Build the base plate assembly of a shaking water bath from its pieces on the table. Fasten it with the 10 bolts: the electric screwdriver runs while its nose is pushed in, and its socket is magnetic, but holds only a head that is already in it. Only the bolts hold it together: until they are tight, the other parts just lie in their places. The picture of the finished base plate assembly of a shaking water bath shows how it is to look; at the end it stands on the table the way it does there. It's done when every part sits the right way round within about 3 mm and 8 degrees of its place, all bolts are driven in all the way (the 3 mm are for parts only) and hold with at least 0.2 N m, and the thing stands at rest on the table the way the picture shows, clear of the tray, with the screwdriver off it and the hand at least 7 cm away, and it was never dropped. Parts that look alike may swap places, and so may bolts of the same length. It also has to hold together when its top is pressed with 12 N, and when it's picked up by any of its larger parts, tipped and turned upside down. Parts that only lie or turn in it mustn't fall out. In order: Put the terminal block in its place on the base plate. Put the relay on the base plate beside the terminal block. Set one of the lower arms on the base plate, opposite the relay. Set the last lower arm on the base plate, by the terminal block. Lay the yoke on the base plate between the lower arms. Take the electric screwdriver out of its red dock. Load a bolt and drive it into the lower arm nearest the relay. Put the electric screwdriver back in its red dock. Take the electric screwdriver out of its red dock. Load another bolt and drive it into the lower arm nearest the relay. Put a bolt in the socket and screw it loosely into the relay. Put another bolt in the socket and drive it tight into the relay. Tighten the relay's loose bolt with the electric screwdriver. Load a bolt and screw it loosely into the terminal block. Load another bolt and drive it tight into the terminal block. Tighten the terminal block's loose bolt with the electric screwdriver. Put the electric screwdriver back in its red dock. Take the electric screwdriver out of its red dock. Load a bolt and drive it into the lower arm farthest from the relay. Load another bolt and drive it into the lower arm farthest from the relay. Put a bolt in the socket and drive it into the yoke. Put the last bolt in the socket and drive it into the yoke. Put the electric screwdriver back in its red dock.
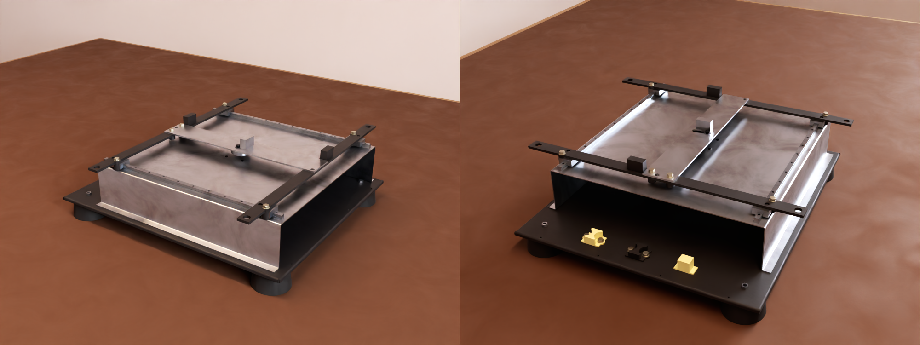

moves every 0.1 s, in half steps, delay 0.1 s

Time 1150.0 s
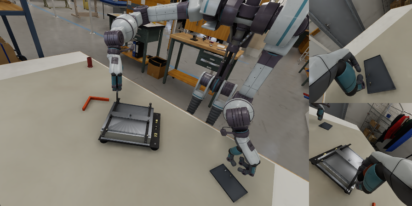C537 R463613427501600502513501401022t521535653i533577654m508578654e482538560 L619648339500600499435501576001t524458633i527426635m509446592e669627449

R496498495
R499498493
R503500495
R506500501
hold
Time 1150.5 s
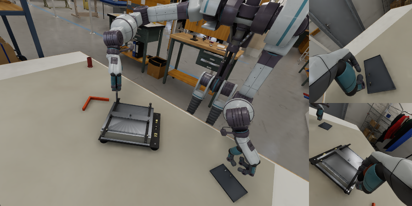C537 R463613426502600502513502401022t521535653i533576654m508578654e482539559 L619648339500600499435501576001t524458633i527426635m509446592e669627449

R501498504
R498498504
R496500501
hold
R500500497
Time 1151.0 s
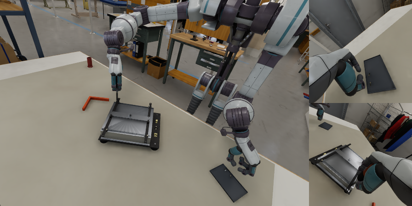C537 R463613427501600502513501401022t521535653i533576654m508578654e482539559 L620648339500600499435501576001t524458633i527426635m509446592e669627449

hold
R504500499
R503498500
hold
R498498501
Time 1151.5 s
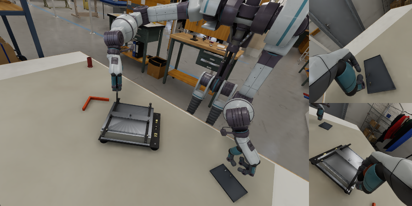C537 R463613426501600502513502401022t521535653i533576654m508578654e482539559 L619648339500600499435501576001t524458633i527426635m509446592e669627449

hold
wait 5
R500496500
hold
R502494499
R503496500501500502500
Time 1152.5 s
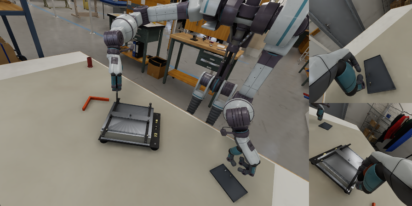C537 R463613427501600502513501401022t521535653i533576654m508578654e482539559 L619648339500600499435501576001t524458633i527426635m509446592e669627449

R501500502
R500502500
R500502500
hold
R500498500
R500492500
